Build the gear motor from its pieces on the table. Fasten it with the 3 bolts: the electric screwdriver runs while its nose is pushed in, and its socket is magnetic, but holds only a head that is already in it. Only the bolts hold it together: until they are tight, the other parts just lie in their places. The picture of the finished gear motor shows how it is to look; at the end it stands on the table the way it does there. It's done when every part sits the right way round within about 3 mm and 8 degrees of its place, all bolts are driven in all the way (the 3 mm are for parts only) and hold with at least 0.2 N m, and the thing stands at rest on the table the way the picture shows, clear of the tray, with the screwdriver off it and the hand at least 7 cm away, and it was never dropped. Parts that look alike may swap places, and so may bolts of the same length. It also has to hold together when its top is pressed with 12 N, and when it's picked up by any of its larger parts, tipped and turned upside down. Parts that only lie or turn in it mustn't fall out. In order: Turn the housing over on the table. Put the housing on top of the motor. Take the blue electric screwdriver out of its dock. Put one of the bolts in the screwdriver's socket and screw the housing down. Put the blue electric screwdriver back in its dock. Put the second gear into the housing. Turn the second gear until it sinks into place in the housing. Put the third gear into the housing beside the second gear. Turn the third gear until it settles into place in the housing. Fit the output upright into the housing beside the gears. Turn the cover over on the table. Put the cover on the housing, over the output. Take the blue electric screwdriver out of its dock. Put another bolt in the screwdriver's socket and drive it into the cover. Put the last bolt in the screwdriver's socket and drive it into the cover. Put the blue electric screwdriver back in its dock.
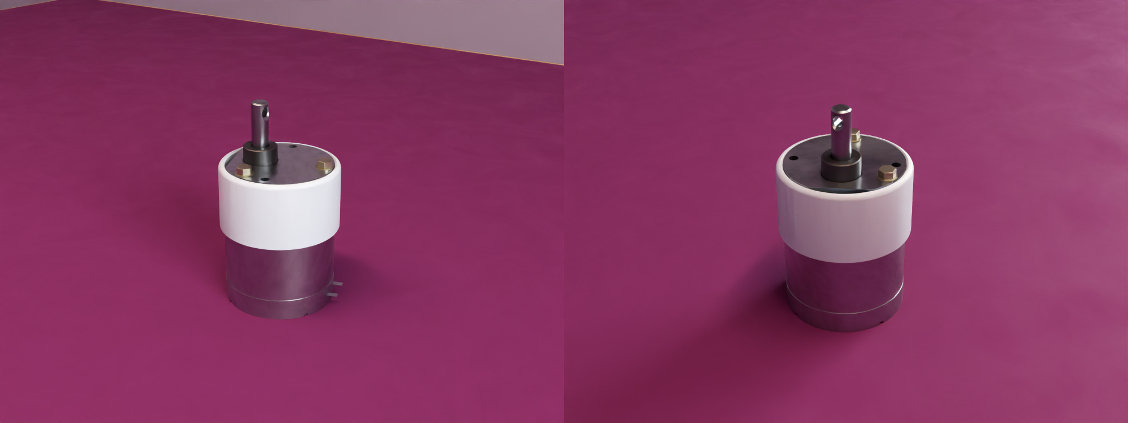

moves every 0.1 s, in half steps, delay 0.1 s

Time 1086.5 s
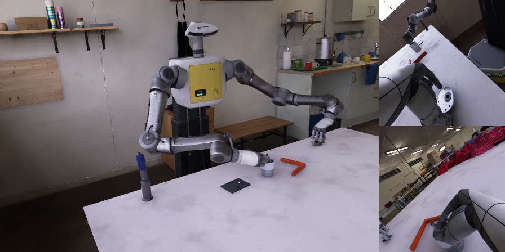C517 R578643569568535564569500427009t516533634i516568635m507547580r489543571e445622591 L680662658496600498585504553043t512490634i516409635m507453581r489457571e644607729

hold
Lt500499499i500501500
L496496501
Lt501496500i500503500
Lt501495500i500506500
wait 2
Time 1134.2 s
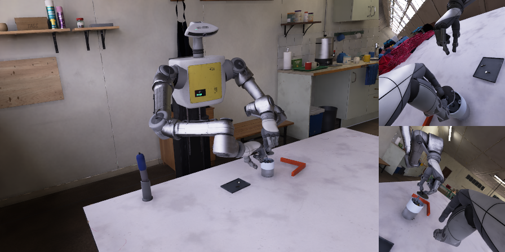C517 R564633534539589526575454548009t516533634i516568635m507547580r489543571e464593567 L583635574496600494491506599002t517463623i519437624m507452568r489454560e621624673

Lt500491496
Lt500491497
Lt500491497
Lt500491497
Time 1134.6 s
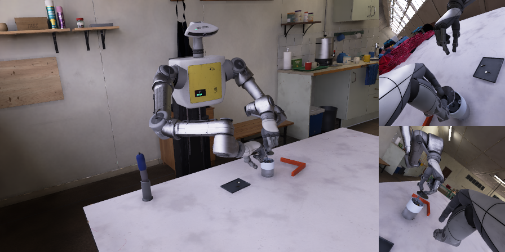C517 R564633534539589526575454548009t516533634i516568635m507547580r489543571e464593567 L583635574496600494491506599002t517463622i519437624m507452568r489454560e621624673

Lt500491497
Lt500491497
Lt500491497
Lt500491497
Lt500491497
Lt500491497
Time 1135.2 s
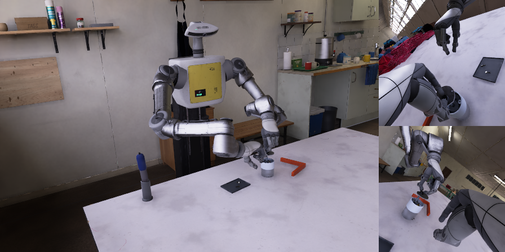C517 R564633534539589526575454548009t516533634i516568635m507547580r489543571e464593567 L583635574496600494491506599002t517463623i519437624m507452568r489454560e621624673

Lt500491497
Lt500491497
Lt500491496
Lt500491496
Lt500491496
L498500501501504502500t500491497
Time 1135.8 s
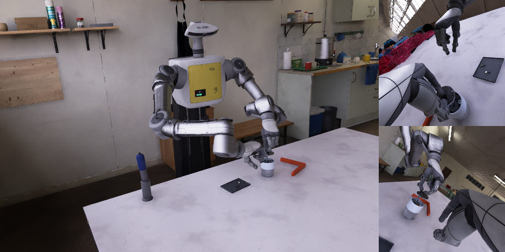C517 R564633534539589526575454548009t516533634i516568635m507547580r489543571e464593567 L583635574496600494491506599002t517463623i519437624m507452568r489454560e621624673

L498502501501508502500t500491497
L500502500501506502500t500491497
Lt500491497
L501500502t500491497
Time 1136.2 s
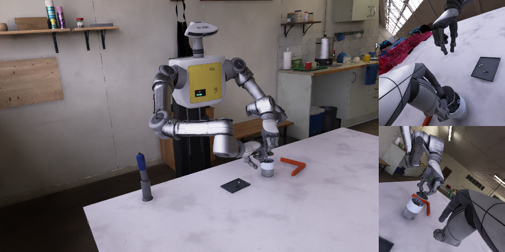C517 R564633534539589526575454548009t516533634i516568635m507547580r489543571e464593567 L583636574495600495495505600002t517463623i519437624m507452568r489454560e622623673

L501500504t500491497
L501500504t500491497
Lt500491497i502509495
L500500503t500491497
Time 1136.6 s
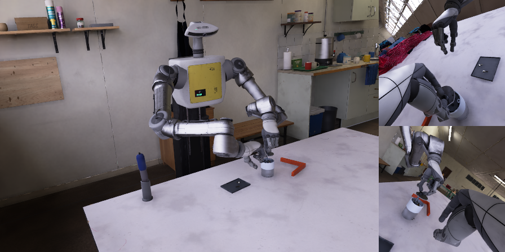C517 R564633534539589526575454548009t516533634i516568635m507547580r489543571e464593567 L583636574495600495495505600002t517463623i519437624m507452568r489454560e622624674

Lt500491496
L498500501t500491496
Lt500491496
Lt500491497
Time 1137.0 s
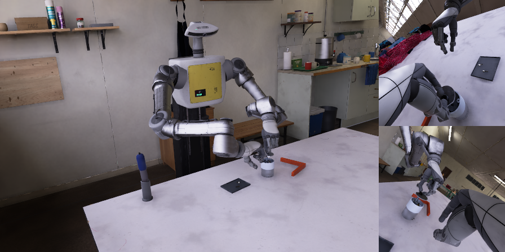C517 R564633534539589526575454548009t516533634i516568635m507547580r489543571e464593567 L583637574495600495495505600002t517463623i519437624m507452568r489454560e622624674

L500498500t500491497
Lt500491497
Lt500491497
L500500503t500491497
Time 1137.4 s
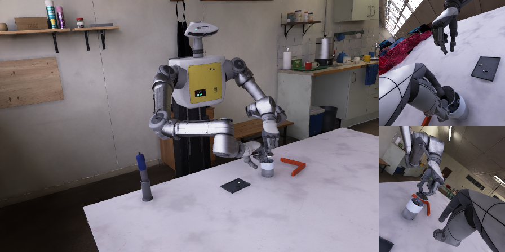C517 R564633534539589526575454548009t516533634i516568635m507547580r489543571e464593567 L583637574495600495495505600002t517463623i519437624m507452568r489454560e621624674

L498500504t500491497
L498502504t500491497
Lt500491497
Lt500491497
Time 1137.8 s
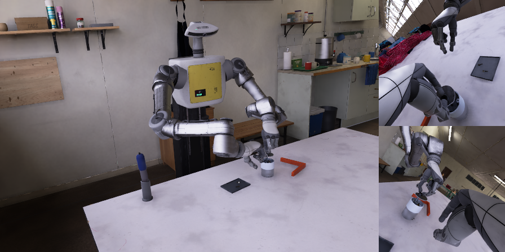C517 R564633534539589526575454548009t516533634i516568635m507547580r489543571e464593567 L583638574495600495495505600002t517463623i519437623m507452568r489454560e621624674

Lt500491497
Lt500491496
Lt500491496
Lt500491496
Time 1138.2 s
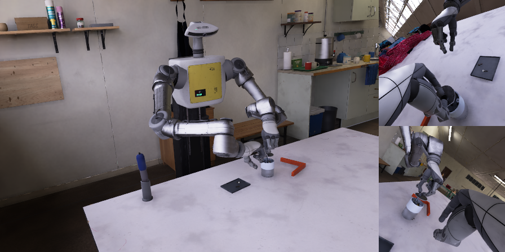C517 R564633534539589526575454548009t516533634i516568635m507547580r489543571e464593567 L583638574495600495495505600002t517463623i519438623m507452568r489454560e621624674

Lt500491497
Lt500491497
Lt500491497
Lt500491497i501508496
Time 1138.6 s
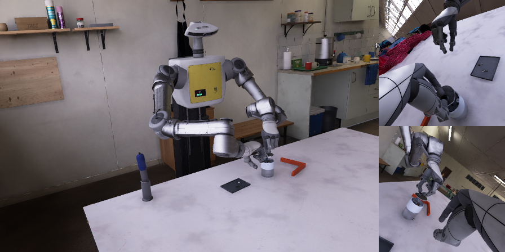C517 R564633534539589526575454548009t516533634i516568635m507547580r489543571e464593567 L583638574495600495495505600002t517463623i519438623m507452568r489454560e621624674

Lt500491496
Lt500491496
Lt500491496
Lt500491497
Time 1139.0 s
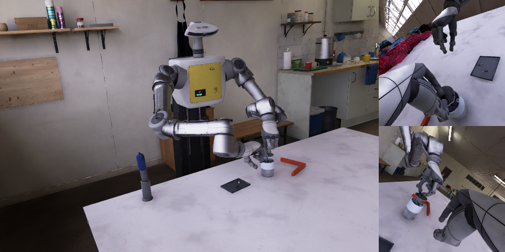C517 R564633534539589526575454548009t516533634i516568635m507547580r489543571e464593567 L583638574495600495495505600002t517463622i519437624m507452568r489454560e621624674

Lt500491497
Lt500491497
Lt500491497
Lt500491497
Lt500491497
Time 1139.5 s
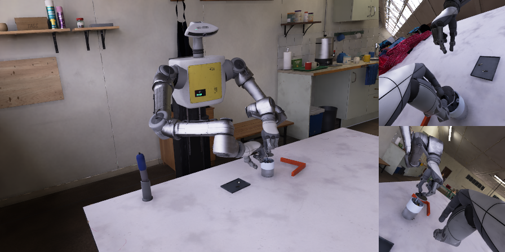C517 R564633534539589526575454548009t516533634i516568635m507547580r489543571e464593567 L583638574495600495495505600002t517463623i519437624m507452568r489454560e621624674

Lt500491497
Lt500491497
Lt500491497
Lt500491497
Lt500491497
Lt500491497
Lt500491497
Lt500491497
Lt500491497
Lt500491496
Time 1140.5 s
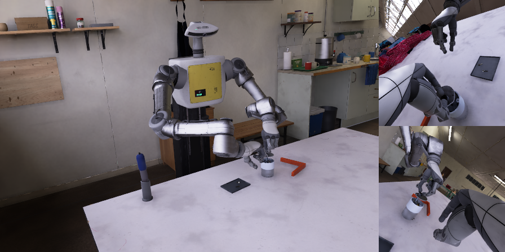C517 R564633534539589526575454548009t516533634i516568635m507547580r489543571e464593567 L583638574495600495495505600002t517463623i519437624m507452568r489454560e621624674

Lt500491496
Lt500491496
Lt500491497
Lt500491497
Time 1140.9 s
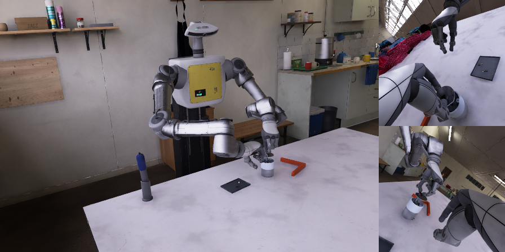C517 R564633534539589526575454548009t516533634i516568635m507547580r489543571e464593567 L583638574495600495495505600002t517463622i519437624m507452568r489454560e621624674

Lt500491497
Lt500491497
Lt500491497
Lt500491497
Lt500491497
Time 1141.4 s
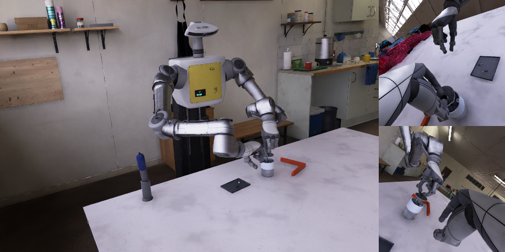C517 R564633534539589526575454548009t516533634i516568635m507547580r489543571e464593567 L583638574495600495495505600002t517463623i519437624m507452568r489454560e621624674

Lt500491497
Lt500491497
Lt500491497
Lt500491497
Lt500491497
Lt500491496
Lt500491496
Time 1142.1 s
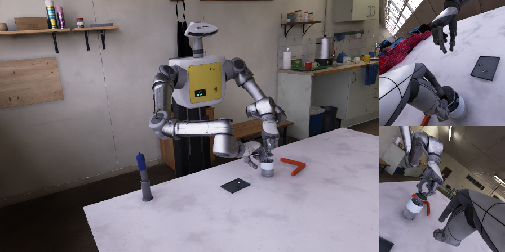C517 R564633534539589526575454548009t516533634i516568635m507547580r489543571e464593567 L583638574495600495495505600002t517463623i519437624m507452568r489454560e621624674

Lt500491496
L500502503t500491497
L500506503497498503500t500491497
L501508504493498508500t500491497
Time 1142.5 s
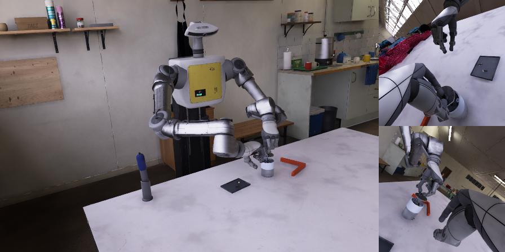C517 R564633534539589526575454548009t516533634i516568635m507547580r489543571e464593567 L583638574495600495495505600002t517463623i519437624m507452568r489454560e621624674

L504508505489498512500t500491497
L504510505489500512500t500491497
L503510503t500491497
L498508501500500500500t500491497
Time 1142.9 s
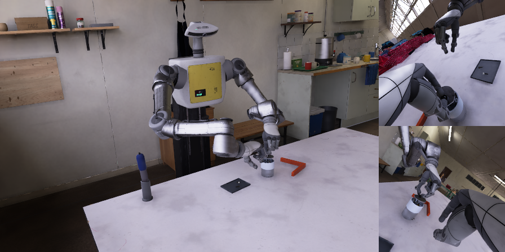C517 R564633535539589526575454548009t516533634i516568635m507547580r489543571e464593567 L583640574488599489494511599002t517463623i519437624m507452568r489454560e620627680

L497510500506500495500t500491497
L497508500510500490500t500491497
L497506500510500490500t500491497
L498506501507500492500t500491497
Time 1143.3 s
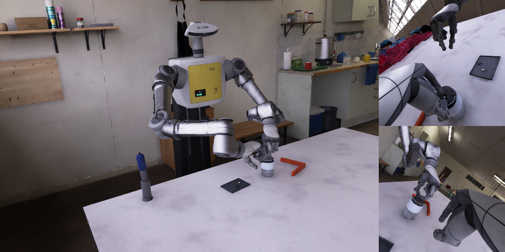C517 R564633534539589526575454548009t516533634i516568635m507547580r489543571e464593567 L583642574492599493494506600002t517463623i519437624m507452568r489454560e620627678

L498506501t500491497
Lt500491497
Lt500491496
Lt500491496
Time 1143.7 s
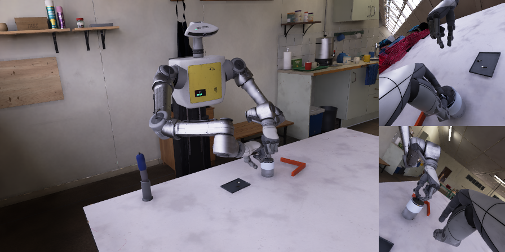C517 R564633534539589526575454548009t516533634i516568635m507547580r489543571e464593567 L583644574495600495494504600002t517463623i519437624m507452568r489454560e620626676

Lt500491496
Lt500491497
Lt500491497
Lt500491497
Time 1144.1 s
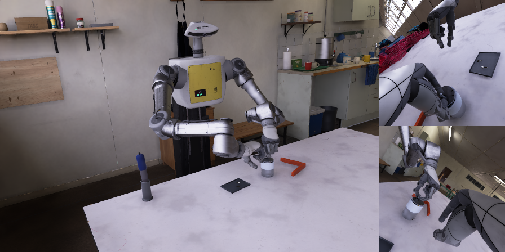C517 R564633534539589526575454548009t516533634i516568635m507547580r489543571e464593567 L583644574494600495494504600002t517463623i519437624m507452568r489454560e620626676

Lt500491497
Lt500491497
Lt500491497
Lt500491497
Lt500491496
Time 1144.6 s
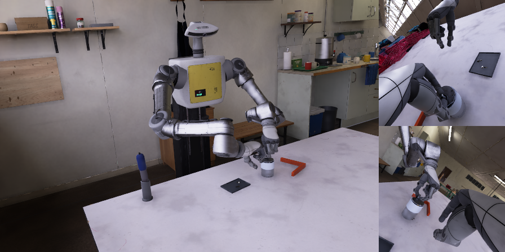C517 R564633534539589526575454548009t516533634i516568635m507547580r489543571e464593567 L583644574494600495494504600002t517463623i519437624m507452568r489454560e620626676

Lt500491496
Lt500491496
Lt500491497
Lt500491497
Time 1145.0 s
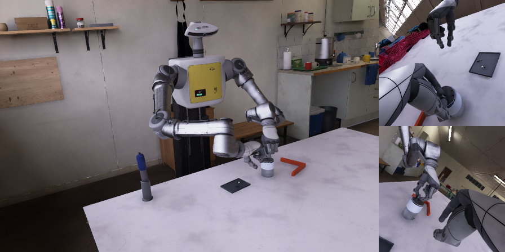C517 R564633534539589526575454548009t516533634i516568635m507547580r489543571e464593567 L583644574494600495494504600002t517463622i519437624m507452568r489454560e620626676

Lt500491497
Lt500491497
Lt500491497
Lt500491497
Lt500491497
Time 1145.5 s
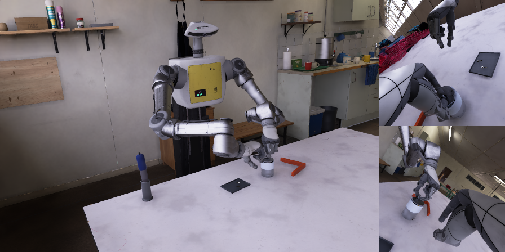C517 R564633534539589526575454548009t516533634i516568635m507547580r489543571e464593567 L583644574494600495494504600002t517463623i519437624m507452568r489454560e620626676

Lt500491496
Lt500491496
Lt500491496
Lt500491497
Lt500491497
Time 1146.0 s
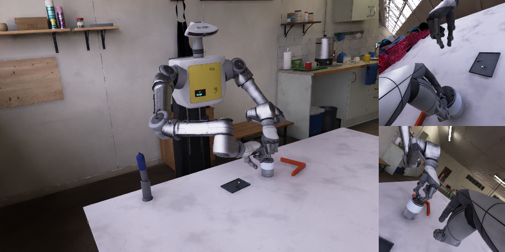C517 R564633534539589526575454548009t516533634i516568635m507547580r489543571e464593567 L583644574494600495494504600002t517463622i519437624m507452568r489454560e620626676

Lt500491497
Lt500491497
Lt500491497
Lt500491497
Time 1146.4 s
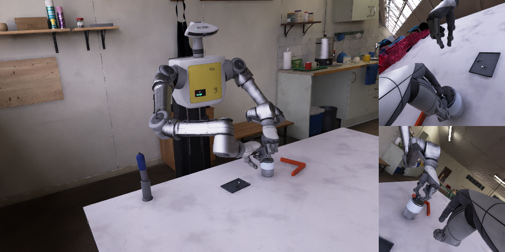C517 R564633534539589526575454548009t516533634i516568635m507547580r489543571e464593567 L583644574494600495494504600002t517463623i519437624m507452568r489454560e620626676

Lt500491497
Lt500491496
Lt500491496
Lt500491496
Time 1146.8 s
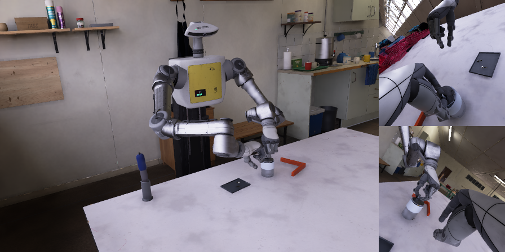C517 R564633534539589526575454548009t516533634i516568635m507547580r489543571e464593567 L583644574494600495494504600002t517463623i519437624m507452568r489454560e620626676

Lt500491497
Lt500491497
Lt500491497
Lt500491497
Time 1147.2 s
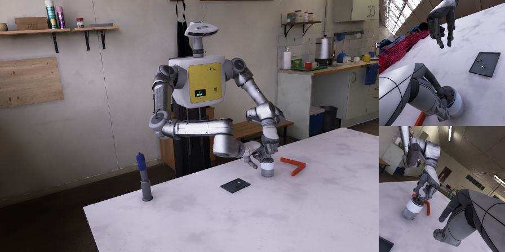C517 R564633534539589526575454548009t516533634i516568635m507547580r489543571e464593567 L583644574494600495494504600002t517463623i519437624m507452568r489454560e620626676

Lt500491497
Lt500491497
Lt500491497
Lt500491496
Lt500491496
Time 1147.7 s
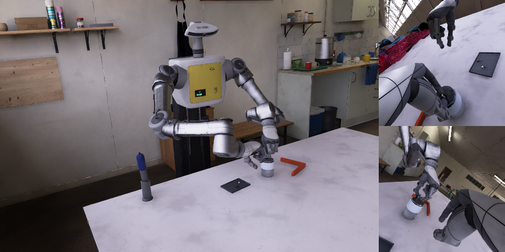C517 R564633534539589526575454548009t516533634i516568635m507547580r489543571e464593567 L583644574494600495494504600002t517463623i519437624m507452568r489454560e620626676

Lt500491496
L501500502t500491497
L501502502501500502500t500491497
L500504503t500491497
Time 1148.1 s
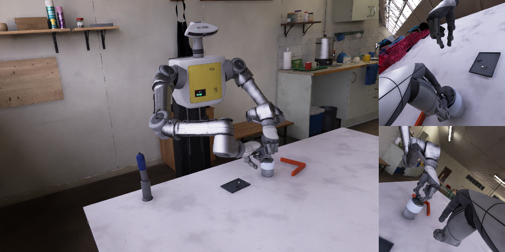C517 R564633534539589526575454548009t516533634i516568635m507547580r489543571e464593567 L583644574494600495494504600002t517463623i519437624m507452568r489454560e620626676

Lt500491497
L500502503500494500500t500491497
L500500503500490500500t500491497
L500500503500500500500t500491497
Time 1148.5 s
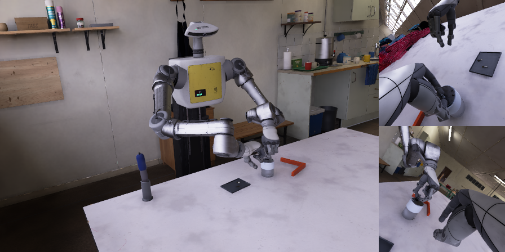C517 R564633534539589526575454548009t516533634i516568635m507547580r489543571e464593567 L583645574494600496492504600002t517463623i519437624m507452568r489454560e619627677

L501500502499516498500t500491497
L501500502499518498500t500491497
L500500503500512500500t500491496
L500500503501500502500t500491496
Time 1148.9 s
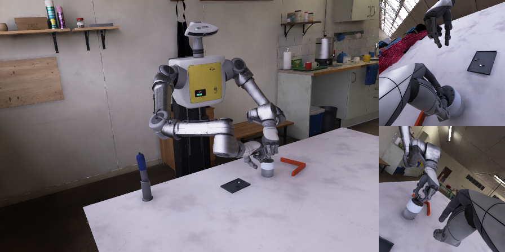C517 R564633534539589526575454548009t516533634i516568635m507547580r489543571e464593567 L583645574494600496499504600002t517462623i519437624m507452568r489454560e621626677

L500500503498488501500t500491496
L500500503498482501500t500491497
L500500503500480500500t500491497
L498500501500492500500t500491497
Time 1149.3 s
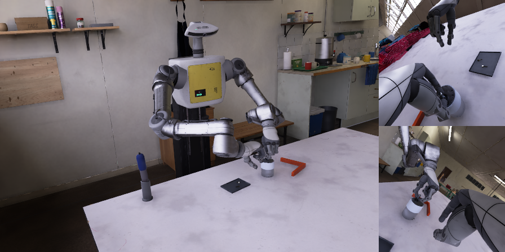C517 R564633534539589526575454548009t516533634i516568635m507547580r489543571e464593567 L583645574493600495492504600002t518462623i519437624m507452568r489454560e619627677

L498500501500508500500t500491497
L498502501500512500500t500491497
Lt500491497
Lt500491497
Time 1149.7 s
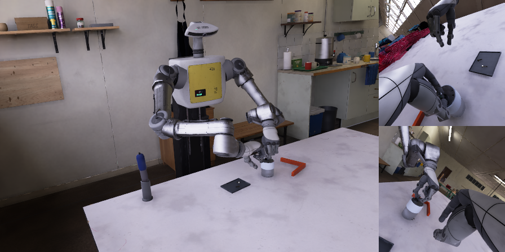C517 R564633535539589526575454548009t516533634i516568635m507547580r489543571e464593567 L583645574494600495494504600002t518462623i519437624m507452568r489454560e619627677

Lt500491497
Lt500491497
Lt500491497
Lt500491497
Lt499493497i501507497
Lt500498499i501502499
L498498501t500501500i500499500
L498492501
L498484501t500501500i500499500
L500474503t500502500i500498500
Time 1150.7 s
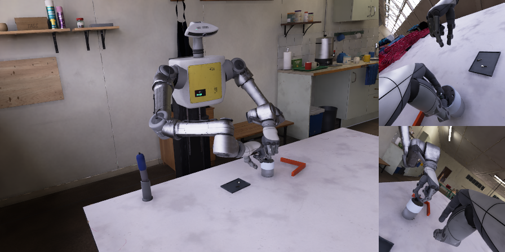C517 R564633534539589526575454548009t516533634i516568635m507547580r489543571e464593567 L583645574493600496494504600003t517463622i519437623m507452568r489454560e619627677

L500466503t499504500i499495500m500501505r500502504
L504462502t499505500i499495500m500501506r500501506
L510466502i499496500m499500506r500501506
L522476502m499500507r500501506
